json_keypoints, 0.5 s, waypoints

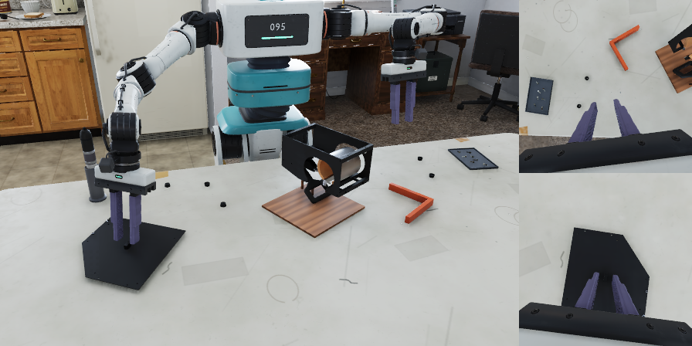R 624 -486 40, 17 -11 -98, -52 -86 0, 32. L 382 331 168, 17 3 -98, 18 -98 0, 40. Base. Camera 1528 -378 659, -86 20 -47, 23 97 0
{"right": {"points": [603.3, -472.8, 157.5, 637.3, -463.7, 39.9, 610.6, -508.0, 40.1]}, "left": {"points": [361.8, 327.2, 286.6, 387.6, 301.4, 168.4, 377.0, 360.2, 168.4]}, "base": [0.0, 0.0, 0.000]}

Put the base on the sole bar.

{"right": {"points": [603.7, -473.1, 142.7, 638.7, -463.9, 25.4, 612.1, -508.3, 25.4]}, "left": {"points": [361.7, 327.3, 286.6, 387.4, 301.4, 168.5, 377.1, 360.3, 168.4]}}
